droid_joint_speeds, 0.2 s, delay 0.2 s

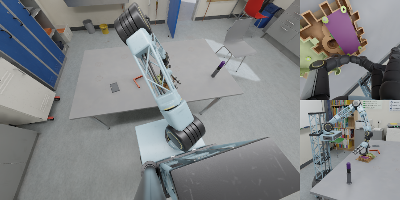R joints -22 53 -41 112 25 41 109, 583 -161 52, -27 -22 -94, -71 -61 35, 0, tips 0 -12 158, 30 119 162, 0 9 160, -30 115 164. Torso joints 502. Base. Camera 3 186 875, 47 -13 -88, -26 -96 0

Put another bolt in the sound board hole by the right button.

[0.00, 0.00, 0.00, 0.01, 0.00, -0.01, 0.00, 1.00, 0.000, 0.000, 0.000, 0.000, 0.000, 0.000, 0.000, 0.000, 0.000, 0.000, 0.000, 0.000, 0.000, 0.000, 0.000, 0.00]
